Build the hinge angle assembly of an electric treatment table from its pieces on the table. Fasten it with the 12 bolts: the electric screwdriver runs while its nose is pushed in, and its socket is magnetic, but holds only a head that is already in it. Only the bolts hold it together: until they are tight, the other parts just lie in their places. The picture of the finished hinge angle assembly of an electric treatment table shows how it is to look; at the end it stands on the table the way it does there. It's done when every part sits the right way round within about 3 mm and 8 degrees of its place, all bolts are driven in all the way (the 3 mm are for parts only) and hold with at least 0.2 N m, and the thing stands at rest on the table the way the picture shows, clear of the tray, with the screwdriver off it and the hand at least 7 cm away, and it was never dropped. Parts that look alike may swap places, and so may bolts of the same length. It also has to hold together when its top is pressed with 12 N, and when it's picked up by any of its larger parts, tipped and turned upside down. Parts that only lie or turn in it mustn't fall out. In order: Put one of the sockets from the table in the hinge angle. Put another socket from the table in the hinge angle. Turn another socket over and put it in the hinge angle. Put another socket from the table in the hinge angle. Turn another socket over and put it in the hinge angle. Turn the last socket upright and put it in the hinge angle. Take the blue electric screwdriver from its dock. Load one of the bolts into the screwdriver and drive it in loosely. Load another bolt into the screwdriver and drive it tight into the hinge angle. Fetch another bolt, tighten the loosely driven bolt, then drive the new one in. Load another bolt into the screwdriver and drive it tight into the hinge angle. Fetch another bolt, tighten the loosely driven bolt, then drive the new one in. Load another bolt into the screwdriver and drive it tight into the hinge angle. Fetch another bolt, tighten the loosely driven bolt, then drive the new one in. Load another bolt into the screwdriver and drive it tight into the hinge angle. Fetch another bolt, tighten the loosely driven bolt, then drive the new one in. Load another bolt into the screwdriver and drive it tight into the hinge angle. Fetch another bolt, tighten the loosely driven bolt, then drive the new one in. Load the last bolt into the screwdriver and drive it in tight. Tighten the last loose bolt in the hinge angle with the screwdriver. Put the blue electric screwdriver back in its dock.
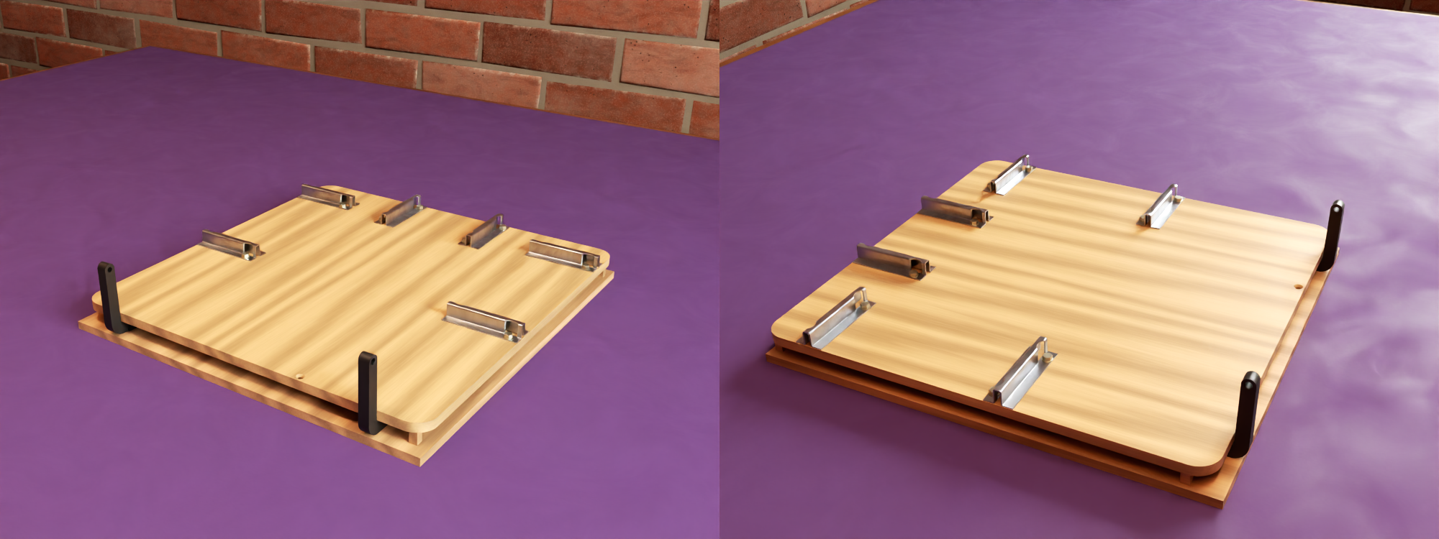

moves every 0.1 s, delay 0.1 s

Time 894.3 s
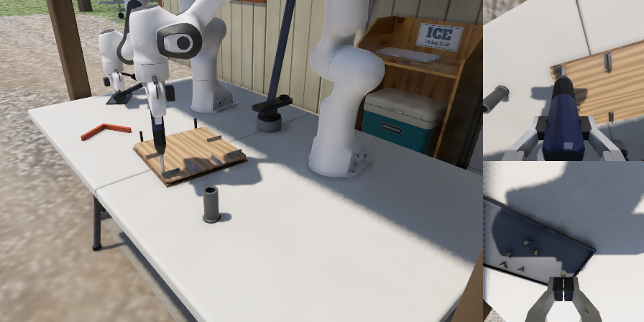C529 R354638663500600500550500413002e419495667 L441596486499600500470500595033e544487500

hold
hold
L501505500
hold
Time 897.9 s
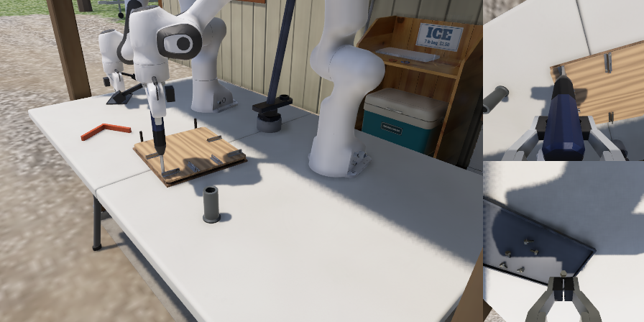C529 R354638663500600500550500413002e419495667 L441597486499600500470499595033e544487500

R501495497500501499500 L500500500500496500500
R502489494501503499500 L499495499500493500500
R504480488502506497500 L499484499500493500500
R508473480503508494500 L502475500500494500500
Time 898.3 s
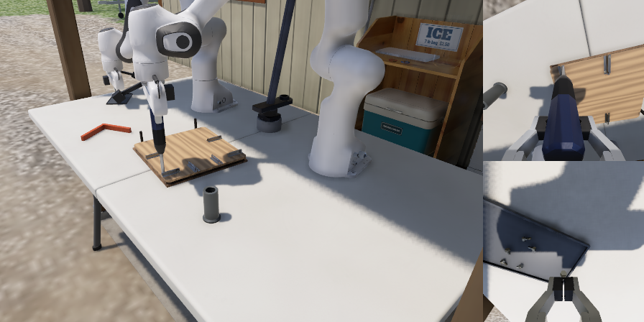C529 R355635661502600501547500412002e421493666 L441596486500600501464499593033e544487500

R509467473503510492500 L510479503
R511466469503512491500 L520496505
R512464467504513491500 L524505506
R512464467503512490500 L522505505
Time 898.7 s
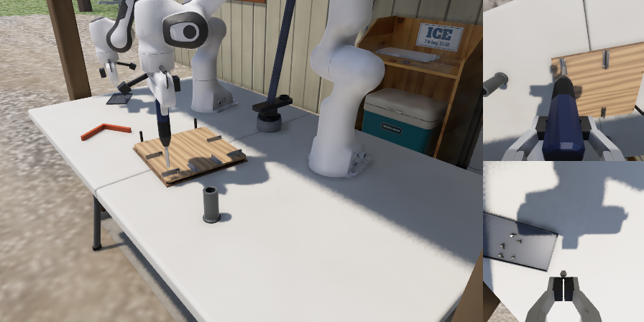C529 R359621650512599504532499405002e431487654 L446591487500600501460499592033e550485503

R512463466503512489500 L515505504
R513464466502513489500 L507505502
R512464465502513489500 L501504501
R512466464501514489500 L500504501
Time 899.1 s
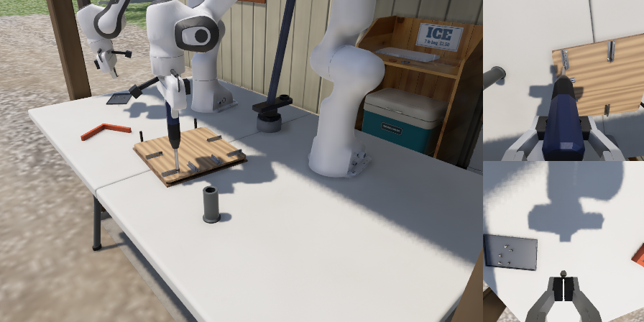C529 R364607636527596504514500401002e443483643 L452593488500600500460499592033e554483504

R511468464500514489500 L499503501
R511471466499513489500 L499501501
R510476471499510491500 L499501501
R508480477499508492500 L500501501
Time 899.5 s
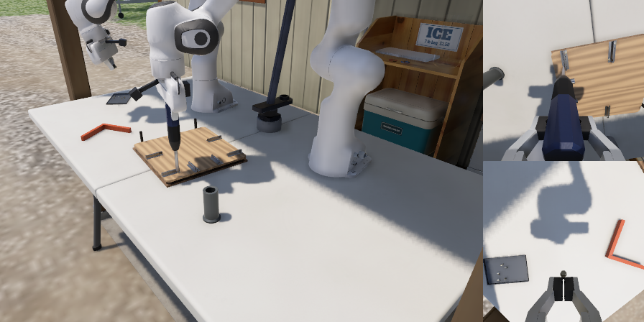C529 R368594622540592498495500400002e448482639 L451595488500600500460499592033e553484504

R506486484499506494500 L501501501
R503491490499505496500
R502496494
R500499498
